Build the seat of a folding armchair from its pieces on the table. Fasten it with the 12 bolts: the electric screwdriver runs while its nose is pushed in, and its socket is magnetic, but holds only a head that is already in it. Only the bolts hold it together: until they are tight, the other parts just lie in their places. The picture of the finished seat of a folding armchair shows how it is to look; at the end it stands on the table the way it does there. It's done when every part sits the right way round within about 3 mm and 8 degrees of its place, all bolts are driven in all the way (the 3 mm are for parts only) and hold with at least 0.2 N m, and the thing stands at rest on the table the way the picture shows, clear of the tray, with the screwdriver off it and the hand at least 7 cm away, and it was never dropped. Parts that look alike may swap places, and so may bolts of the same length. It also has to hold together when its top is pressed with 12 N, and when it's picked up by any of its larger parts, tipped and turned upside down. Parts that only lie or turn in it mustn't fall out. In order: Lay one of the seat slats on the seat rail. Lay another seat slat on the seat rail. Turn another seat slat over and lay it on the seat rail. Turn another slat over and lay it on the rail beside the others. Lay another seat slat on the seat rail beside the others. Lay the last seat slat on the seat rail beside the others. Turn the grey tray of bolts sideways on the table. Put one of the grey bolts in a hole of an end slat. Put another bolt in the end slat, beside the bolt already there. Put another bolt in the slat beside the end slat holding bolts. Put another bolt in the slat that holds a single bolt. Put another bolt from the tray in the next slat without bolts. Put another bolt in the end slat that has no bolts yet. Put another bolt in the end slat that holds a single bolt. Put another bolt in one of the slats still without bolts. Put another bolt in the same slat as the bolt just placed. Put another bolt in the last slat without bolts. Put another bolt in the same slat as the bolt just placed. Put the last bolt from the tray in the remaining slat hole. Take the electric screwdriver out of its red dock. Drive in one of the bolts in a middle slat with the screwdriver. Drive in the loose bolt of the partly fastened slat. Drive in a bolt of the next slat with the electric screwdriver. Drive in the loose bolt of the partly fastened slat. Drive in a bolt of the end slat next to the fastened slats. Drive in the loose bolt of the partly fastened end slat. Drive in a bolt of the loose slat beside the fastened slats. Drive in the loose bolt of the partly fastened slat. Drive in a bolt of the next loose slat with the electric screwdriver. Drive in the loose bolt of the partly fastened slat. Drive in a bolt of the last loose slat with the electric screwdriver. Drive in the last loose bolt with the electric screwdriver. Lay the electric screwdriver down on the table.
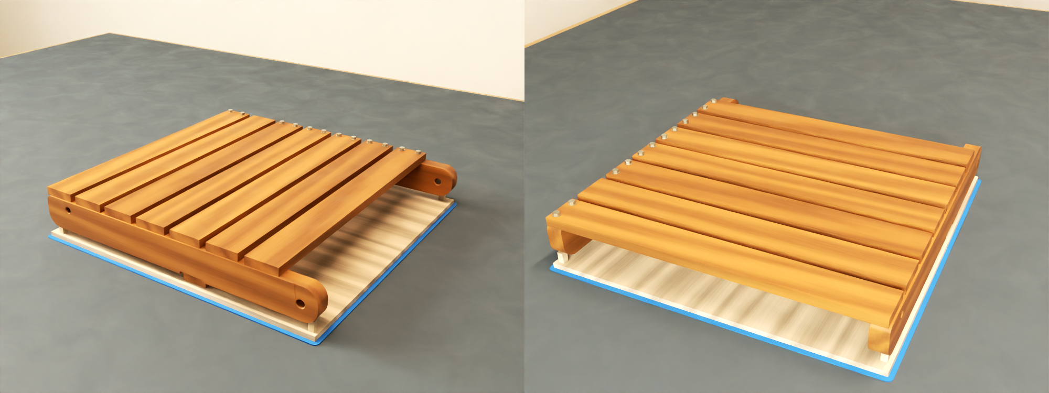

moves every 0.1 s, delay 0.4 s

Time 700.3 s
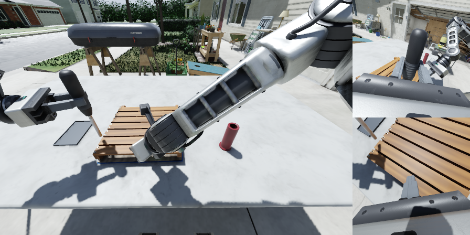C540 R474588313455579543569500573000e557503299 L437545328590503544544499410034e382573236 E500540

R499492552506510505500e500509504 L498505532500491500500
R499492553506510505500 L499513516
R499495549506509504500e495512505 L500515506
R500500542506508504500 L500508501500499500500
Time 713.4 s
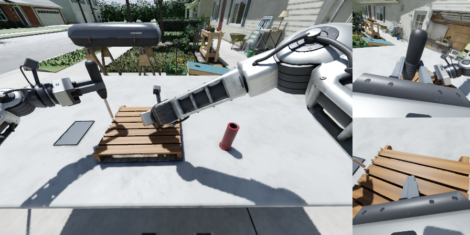C540 R473587354459562567585500553000e556516304 L435547353576503565565500424034e383570250 E500540

L500502501
L500502501
L500503501
L500505501
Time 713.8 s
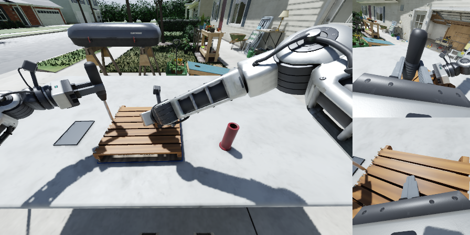C540 R473587354459562567585500553000e556516304 L436548351576503565565500424034e383570249 E500540

hold
L500506501
L500506501
L500507501
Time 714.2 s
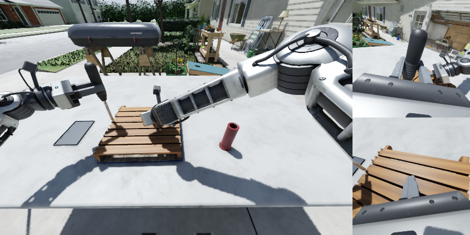C540 R473587354459562567585500553000e556516304 L436548351576502565565500424034e383571249 E500540

L500507502
L500508502
L500508501
L500509501
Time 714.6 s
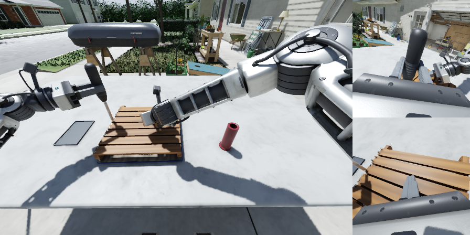C540 R473587354459562567585500553000e556517304 L435549351576502565565501424034e383571248 E500540

L500509501
hold
L500508501
hold
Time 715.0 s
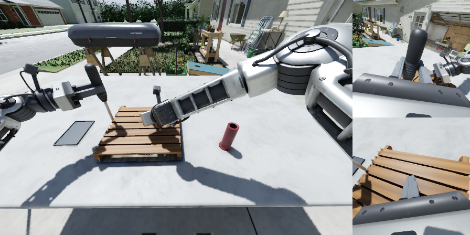C540 R473587354459562567585500553000e556517304 L435549351576501565565500424034e384572248 E500540

hold
hold
hold
hold
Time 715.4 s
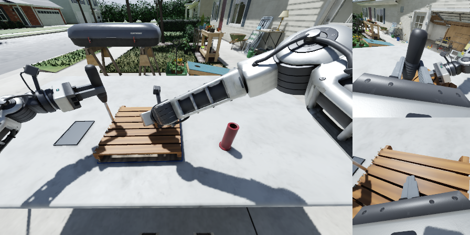C540 R473587354459562567585500553000e556517304 L435550351576501565565501424034e384572248 E500540

hold
hold
L500508502
hold
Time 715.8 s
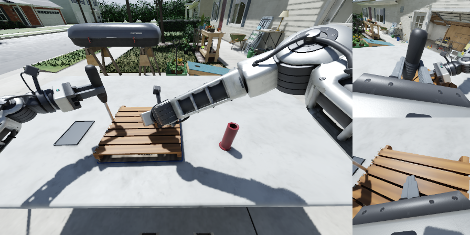C540 R473587354459562567585500553000e556517304 L435550351576501565565501424034e384573248 E500540

R501513499 L500508501
L500508501
hold
hold
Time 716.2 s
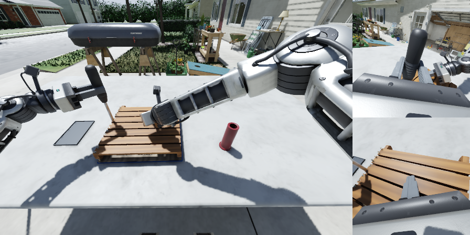C540 R473587354459562567585500553000e556517304 L435550351576501565565500424034e384573248 E500540

hold
hold
L500508502
hold
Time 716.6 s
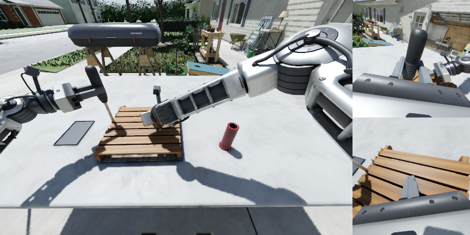C540 R473587354459562567585500553000e556517304 L435550351576501565565500424034e384573248 E500540

L500508501
hold
L501508501
hold
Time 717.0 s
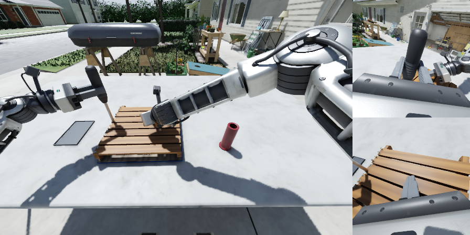C540 R473587354459562567585500553000e556517304 L435550351576501565565500424034e384573248 E500540

hold
L500508502
hold
hold
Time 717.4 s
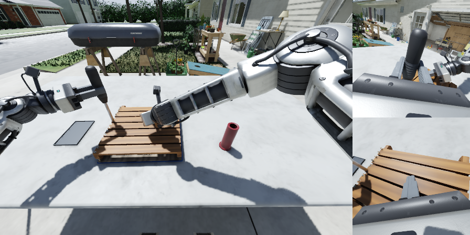C540 R473587354459562567585500553000e556517304 L435550351576501565565500424034e384573248 E500540

L500508501
hold
hold
hold
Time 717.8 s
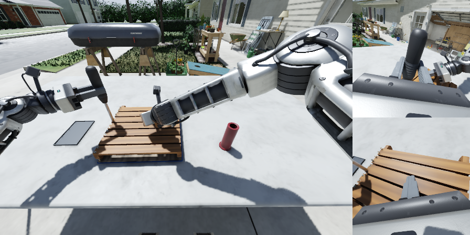C540 R473587354459562567585500553000e556517304 L435551351576501565565500424034e384573248 E500540

hold
hold
hold
hold
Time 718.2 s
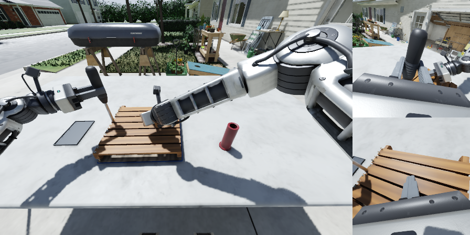C540 R473587354459562567585500553000e556517304 L435551351576501565565500424034e384573248 E500540

L500508501
hold
hold
hold
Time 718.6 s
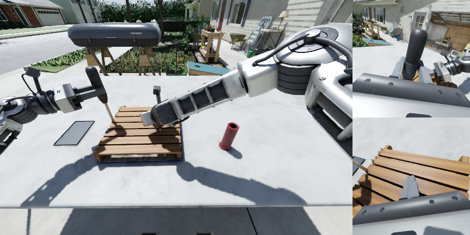C540 R473587354459562567585500553000e556517304 L435551351576501565565500424034e384573248 E500540

hold
hold
hold
hold
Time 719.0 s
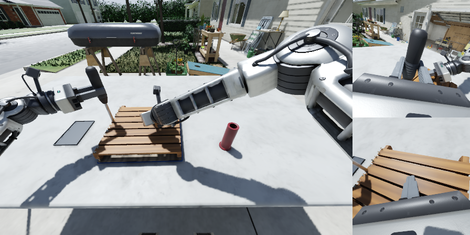C540 R473587354459562567585500553000e556517304 L435551351576501565565500424034e384573248 E500540

L501507501
hold
hold
hold
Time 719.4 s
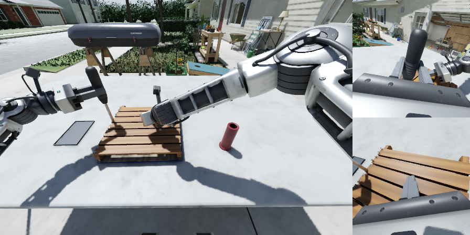C540 R473587354459562567585500553000e556517304 L435551351575501566566500425034e384573248 E500540

hold
L500505502
L500501502
L500497501
L500495501
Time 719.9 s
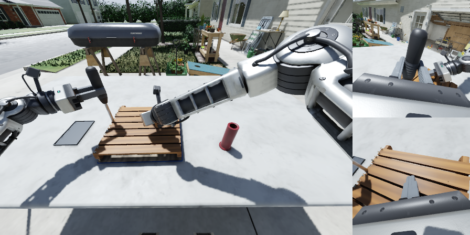C540 R473587354459562567585500553000e556517304 L435551351576501565565500424034e384573248 E500540

L500493502
L500491504
L500495508
L500500512
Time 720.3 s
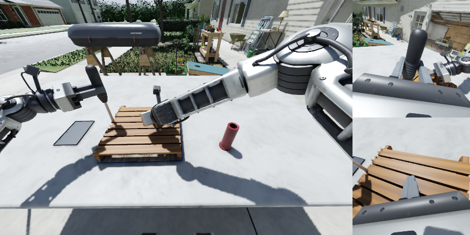C540 R473587354459562567585500553000e556516304 L435550351576502565565500424034e384572248 E500540

L500502512
L500503508
L499503504
L500503502
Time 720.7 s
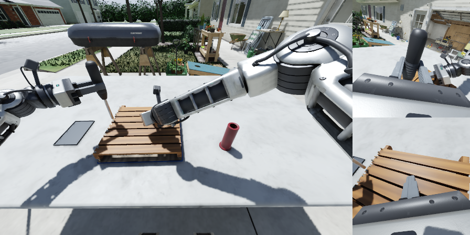C540 R473587354459562567585500553000e556516304 L436547354576503565565500424034e384570250 E500540

L500503501
L500503501
L500502501
L500502501
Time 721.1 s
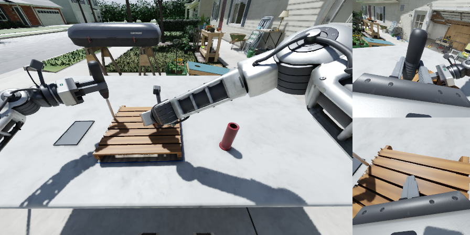C540 R473587354459562567585500553000e556516304 L435548356576503565565500424034e385571253 E500540

L500503501
hold
L499504501
L499505501
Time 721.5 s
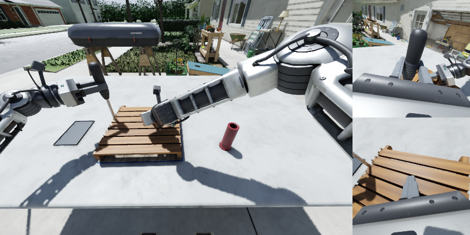C540 R473587354459562567585500553000e556516304 L436549356576503565565500424034e385572253 E500540

hold
L500506502
L500507502
L499507501
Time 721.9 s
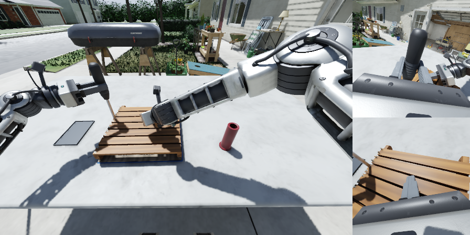C540 R473587354459562567585500553000e556517304 L435550356576502565565500424034e385572253 E500540

L499507501
L500508501
L500508501
L500508501
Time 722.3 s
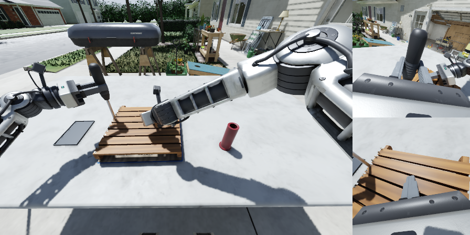C540 R473587354459562567585500553000e556517304 L435550356576502565565501424034e385572253 E500540

hold
hold
hold
hold
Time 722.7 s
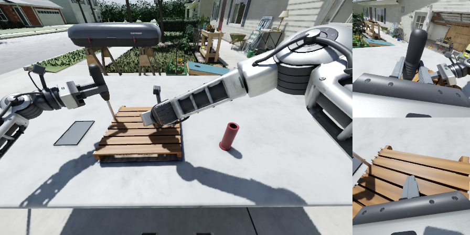C540 R473587354459562567585500553000e556517304 L435551356575501566566500425034e386573253 E500540

hold
hold
hold
hold
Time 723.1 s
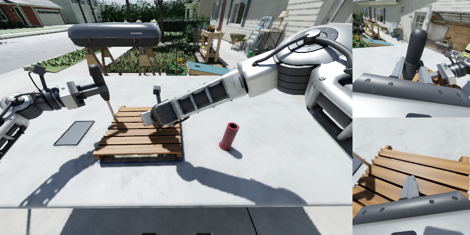C540 R473587354459562567585500553000e556517304 L435551356576501565565500424034e386573253 E500540

L500504502
L500495502
L500490505
L500490514
R502510498 L499490521
R501502499 L500499524
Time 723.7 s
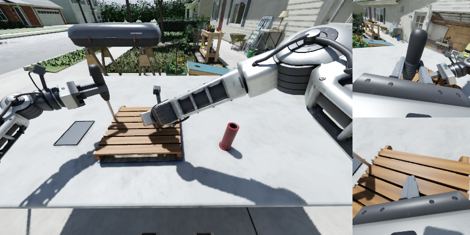C540 R473587354459562567585500553000e556517304 L435551356576501565565500424034e386573253 E500540

R501496503 L500501520
R500493514e495491498 L501500511
R500494522
R499500522
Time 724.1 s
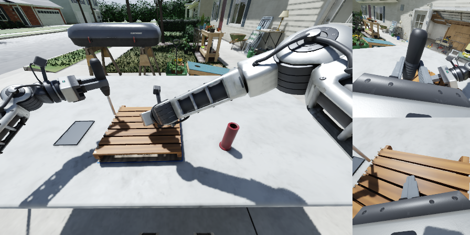C540 R473587354459562567585500553000e556516304 L435547361576503565565500424034e387571258 E500540

R499504517
R500502509
hold
hold
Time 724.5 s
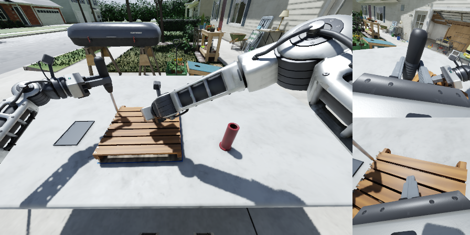C540 R473586359460564565585500553000e555514303 L435548366576503565565500424034e389571263 E500540

hold
hold
hold
hold
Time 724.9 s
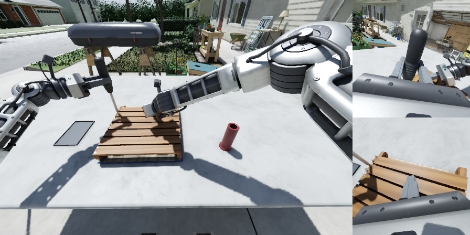C540 R473587363460564565585500553000e553516303 L435548366576503565565500424034e389571263 E500540

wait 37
R500500500
R500502500 L499500500
R500503500 L499501500
R500503500 L500501500
R500502500
R500502500 L500501500
R500503500 L500502500
R501504499 L500502500
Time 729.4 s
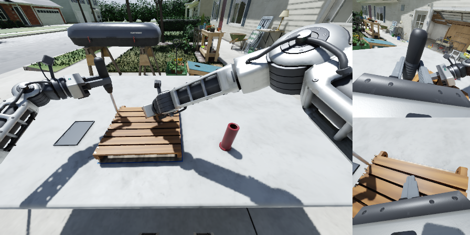C540 R473587363460564565585500553000e553516303 L435548366576503565565500424034e389571263 E500540

R501505499 L500502500
L500503500
R500506500 L500504500
L500505500
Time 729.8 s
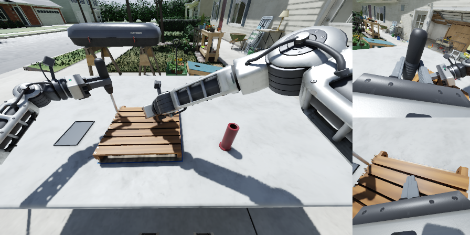C540 R473588363460564565585500553000e553517303 L435549366576503565565500424034e390571263 E500540

L500505500
L500506501
L500507501
L500507501
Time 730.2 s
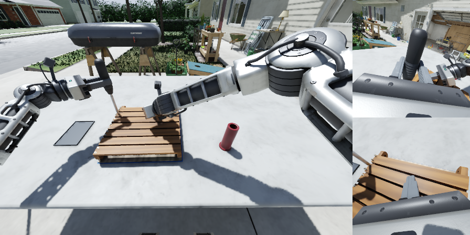C540 R473588363459564566585500553000e553518304 L435549366576502565565500424034e390572263 E500540

L500507501
L500508501
L500508501
L500508501
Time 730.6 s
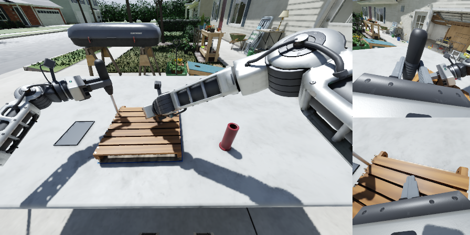C540 R473588364459563566585500553000e553518304 L435550366576502565565500424034e390572262 E500540

hold
hold
hold
hold
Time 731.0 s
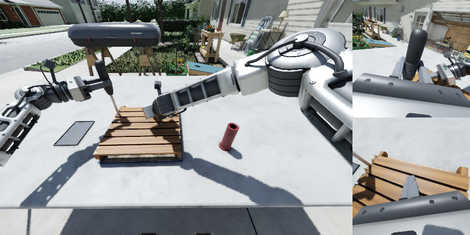C540 R473588364459563566585500553000e553518304 L435550366576502565565500424034e390573262 E500540

hold
hold
hold
L500508501
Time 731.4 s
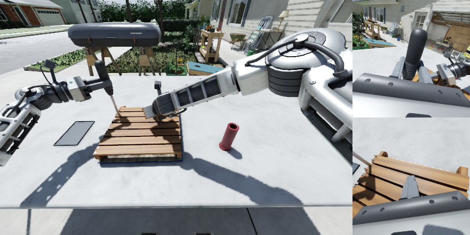C540 R473588364459563566585500553000e553518304 L435550366576502565565500424034e390573262 E500540

L500509501
hold
hold
hold
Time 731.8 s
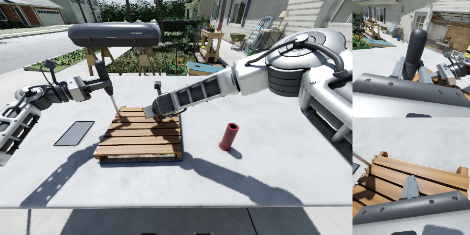C540 R473588364459563566585500553000e553518304 L435550366576502565565500424034e390573262 E500540

hold
L500509501
hold
hold
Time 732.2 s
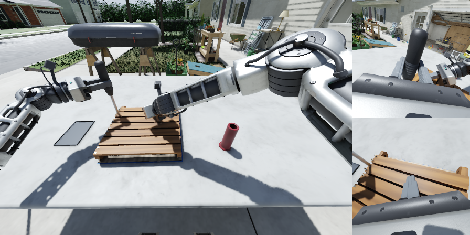C540 R473588364459563566585500553000e553518304 L435551366576501565565500424034e390573262 E500540

hold
hold
hold
hold
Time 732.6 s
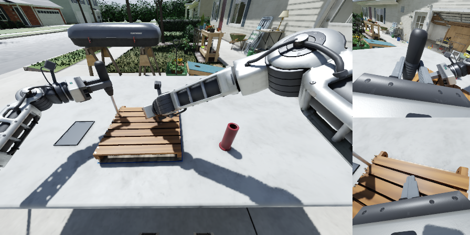C540 R473588364459563566585500553000e553518304 L435551366576501565565500424034e390573262 E500540

hold
hold
hold
hold
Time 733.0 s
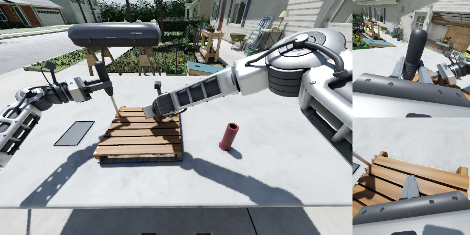C540 R473588364459563566585500553000e553518304 L435551366576501565565500424034e390573262 E500540

L500508501
hold
hold
L501508501
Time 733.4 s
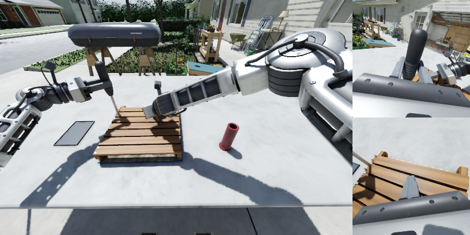C540 R473588364459563566585500553000e553518304 L435551366576501565565500424034e390573262 E500540

hold
hold
L500508501
hold
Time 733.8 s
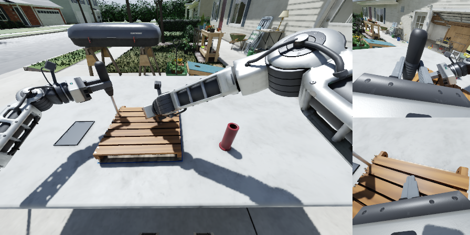C540 R473588364459563566585500553000e553518304 L435551366576501565565500424034e390573262 E500540

hold
hold
hold
hold
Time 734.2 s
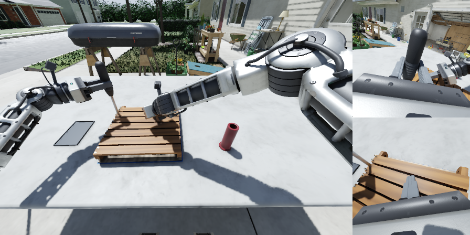C540 R473588364459563566585500553000e553518304 L435551366576501565565500424034e390573262 E500540

hold
hold
hold
hold
